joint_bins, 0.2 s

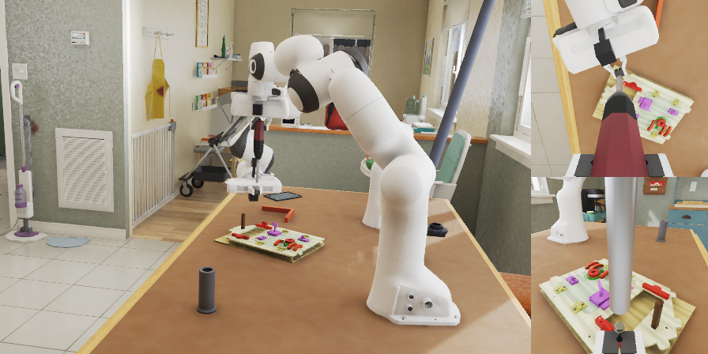R joints -30 41 29 119 55 81 30, 519 -185 128, -34 94 -10, 94 34 0, 2. L joints 14 39 53 73 -30 82 -26, 518 -178 366, 0 -2 -100, -100 0 0, 34. Camera 208 1623 590, 15 -96 -22, -99 -16 4

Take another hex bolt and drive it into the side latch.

128 128 128 128 128 128 128 0 125 126 129 135 129 123 129 0
